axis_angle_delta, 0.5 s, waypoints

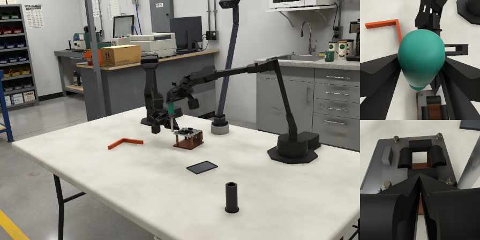R 271 -52 83, -14 87 -47, 99 16 0, 0. L 312 -45 235, 5 -78 -62, -100 -7 0, 34. Camera 1430 1217 632, -65 -70 -28, -72 69 -6

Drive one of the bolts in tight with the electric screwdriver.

right position: 0.0 0.0 0.0
left position: -0.5 0.2 -0.2; rotation: 0.62 0.69 -0.36 0.4; gripper: 2.4
